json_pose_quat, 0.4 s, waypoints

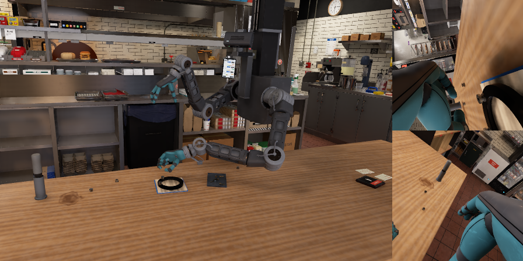R 597 13 373, 0 0 -100, 100 -1 0, 96, tips 15 -12 123, 21 106 124, 4 106 125, -13 107 122. L 665 191 66, 77 41 -48, -47 88 0, 13, tips 17 -27 106, 18 -66 107, 6 -44 74, -10 -40 66. Base. Camera 1023 1426 623, -38 -89 -27, -92 39 3
{"right": {"position": [0.597, 0.013, 0.373], "rotation": [0.001, 0.709, 0.705, -0.002], "gripper": 0.096, "thumb": [0.015, -0.012, 0.123], "index": [0.021, 0.106, 0.124], "middle": [0.004, 0.106, 0.125], "ring": [-0.013, 0.107, 0.122]}, "left": {"position": [0.665, 0.191, 0.066], "rotation": [0.494, -0.210, 0.835, 0.123], "gripper": 0.013, "thumb": [0.017, -0.027, 0.106], "index": [0.018, -0.066, 0.107], "middle": [0.006, -0.044, 0.074], "ring": [-0.010, -0.040, 0.066]}, "base": [0.000, 0.000, 0.000]}

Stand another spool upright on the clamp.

{"left": {"thumb": [0.017, -0.028, 0.107], "index": [0.017, -0.066, 0.107], "middle": [0.006, -0.043, 0.074]}, "base": [0.000, 0.018, -0.052]}
